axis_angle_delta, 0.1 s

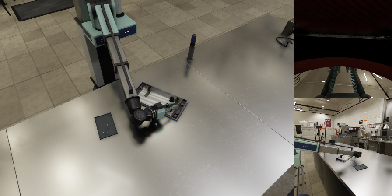R 855 25 806, 4 98 -22, -100 2 -8, 11. Base. Camera 1359 -471 1647, -56 36 -74, 55 84 -1

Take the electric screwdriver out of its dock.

position: 0.0 0.0 0.3; rotation: 0.38 0.63 -0.68 0.2; gripper: 1.1
